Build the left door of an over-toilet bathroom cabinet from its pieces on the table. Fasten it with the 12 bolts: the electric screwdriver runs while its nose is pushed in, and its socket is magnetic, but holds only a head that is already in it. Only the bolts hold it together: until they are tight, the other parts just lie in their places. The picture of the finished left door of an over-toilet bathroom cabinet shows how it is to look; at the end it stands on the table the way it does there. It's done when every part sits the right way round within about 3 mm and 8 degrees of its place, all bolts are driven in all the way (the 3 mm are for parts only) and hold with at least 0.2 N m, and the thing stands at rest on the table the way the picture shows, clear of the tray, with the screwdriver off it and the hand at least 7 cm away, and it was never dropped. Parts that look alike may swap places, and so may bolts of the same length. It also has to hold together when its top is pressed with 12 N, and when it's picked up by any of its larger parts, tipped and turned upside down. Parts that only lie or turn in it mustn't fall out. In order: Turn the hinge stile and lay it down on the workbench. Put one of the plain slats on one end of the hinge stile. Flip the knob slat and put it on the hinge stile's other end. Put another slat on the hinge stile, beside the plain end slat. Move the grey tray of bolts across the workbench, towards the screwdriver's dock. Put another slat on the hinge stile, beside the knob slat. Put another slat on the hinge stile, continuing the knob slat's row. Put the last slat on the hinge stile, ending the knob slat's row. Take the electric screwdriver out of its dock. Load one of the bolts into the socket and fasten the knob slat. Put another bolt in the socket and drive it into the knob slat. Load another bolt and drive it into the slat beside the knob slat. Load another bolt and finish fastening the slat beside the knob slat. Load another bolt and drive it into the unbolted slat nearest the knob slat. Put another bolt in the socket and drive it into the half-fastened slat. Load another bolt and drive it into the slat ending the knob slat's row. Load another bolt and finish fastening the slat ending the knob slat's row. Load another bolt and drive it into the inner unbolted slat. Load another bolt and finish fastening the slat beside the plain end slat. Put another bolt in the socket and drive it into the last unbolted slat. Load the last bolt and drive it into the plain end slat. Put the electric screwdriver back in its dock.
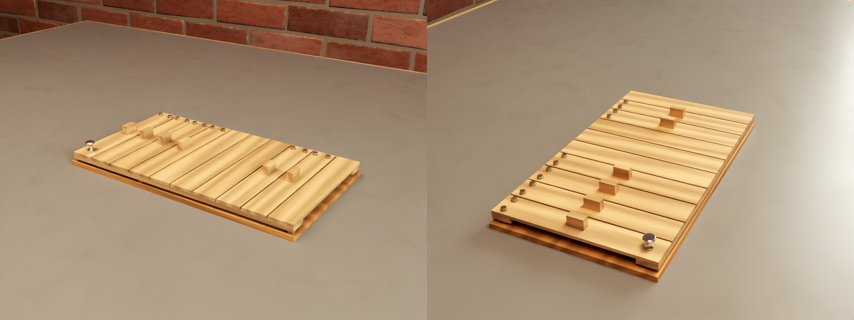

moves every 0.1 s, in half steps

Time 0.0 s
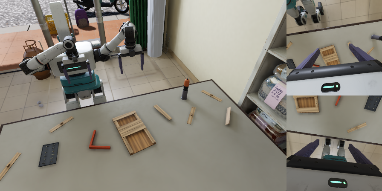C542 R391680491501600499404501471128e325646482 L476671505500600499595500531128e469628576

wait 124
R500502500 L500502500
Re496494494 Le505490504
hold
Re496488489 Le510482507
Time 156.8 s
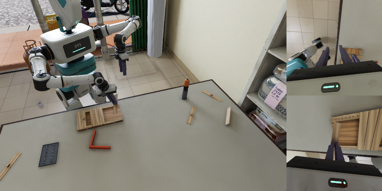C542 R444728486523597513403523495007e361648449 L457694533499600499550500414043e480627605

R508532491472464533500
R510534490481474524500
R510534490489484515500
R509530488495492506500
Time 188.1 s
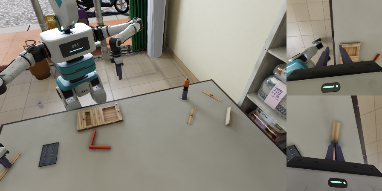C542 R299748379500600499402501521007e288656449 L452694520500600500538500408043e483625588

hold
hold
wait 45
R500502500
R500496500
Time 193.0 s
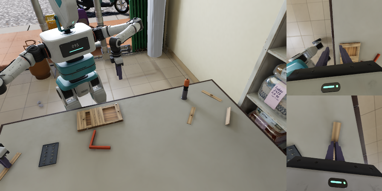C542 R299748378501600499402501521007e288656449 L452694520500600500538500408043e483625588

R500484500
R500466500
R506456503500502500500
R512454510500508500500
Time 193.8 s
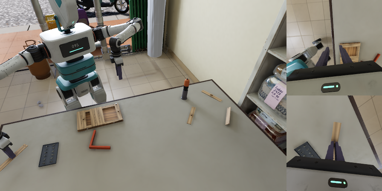C542 R309735388500600498412501547007e278649453 L452694520500600500538500408043e483625588

R566496561501556499500
R571498563501558499500
R572500564501558499500
R573500565501558499500
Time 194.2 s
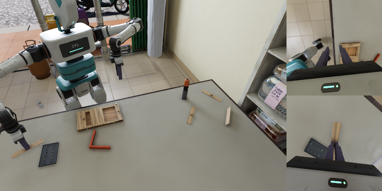C542 R322735400499600498436501577007e275648455 L452694520500600500538500408043e483625588

R572500564501558499500e510492493
R572500564501558499500
R575498564501558499500
R573498565501558499500
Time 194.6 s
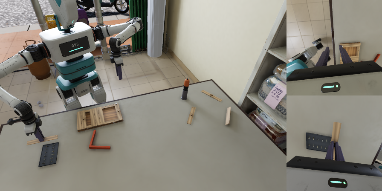C542 R340734416499600499480501598007e278647454 L452694520500600500538500408043e483625588

R572498564501558499500
R572500564501558499500
R572500564500558500500e542498480
R571498565500558500500
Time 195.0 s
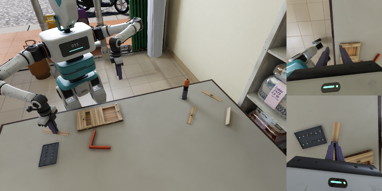C542 R356734431498600499523501597007e285648450 L452694520500600500538500408043e483625588

R568494565501558499500
R566494564501558499500
R568494562501558499500e558500483
R569494561500558500500 Le499504501
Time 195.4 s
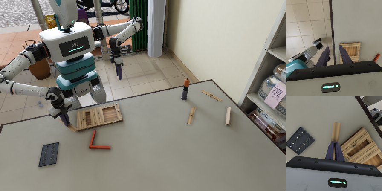C542 R371733445499600500563501578007e297648446 L452693520500600500538500408043e483624588

R569496561500558500500e568502485
R568496562501558499500
R566496561501556499500
R562506557501550499500
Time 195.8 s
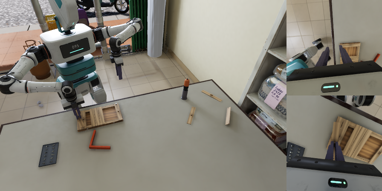C542 R384732457499600501587501549007e312649443 L452693520500600500538500408043e483626588

R555514547500540500500
R542520535500526500500
R528522526500514500500
R517522517501506499500
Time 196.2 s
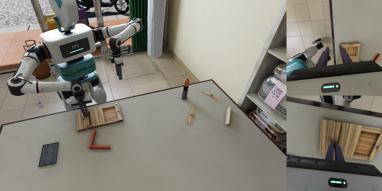C542 R394737466498600501596501529007e324653444 L452694520500600500538500408043e483626588

R508516509
R504510504
R501504501499500499500
hold
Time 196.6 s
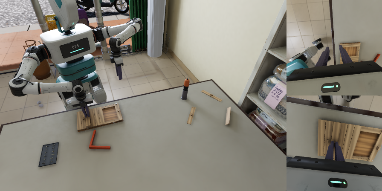C542 R395739467500600501596500528007e326654444 L452694520500600500538500408043e483626588

hold
hold
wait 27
R500504500
R499510501
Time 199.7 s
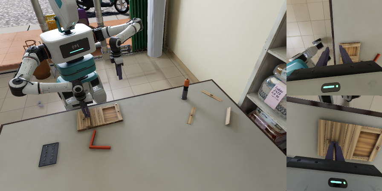C542 R395739467500600501596500528007e325654444 L452694520500600500538500408043e483626588

R500518503
R501522501
R501520501
R501516501
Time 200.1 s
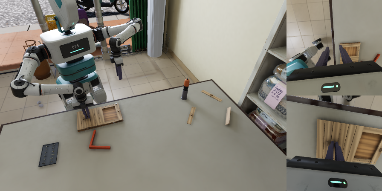C542 R395743467499600501596500529007e326656444 L452694520500600500538500408043e483626588

R500512500
R500508500
R500506500
hold
hold
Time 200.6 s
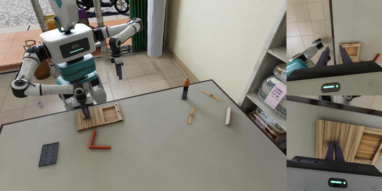C542 R395744467499600501596500529007e326657444 L452694520500600500538500408043e483626588

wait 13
R500506500500500500514
R500504500500500500507
R500502500
hold
R503498503
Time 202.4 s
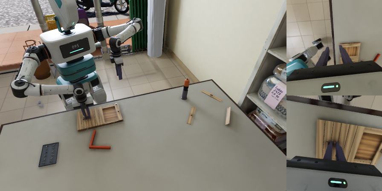C542 R395744467499600501596500529014e326657444 L452694520500600500538500408043e483626588

R500488500
R500472500
R500452500
R500448500
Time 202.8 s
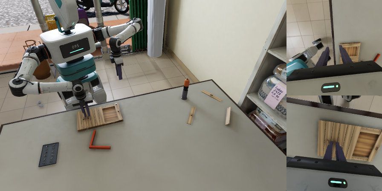C542 R395737467500600501596500529014e325654444 L452694520500600500538500408043e483626588

R499460499
R500476500
R500490500
hold
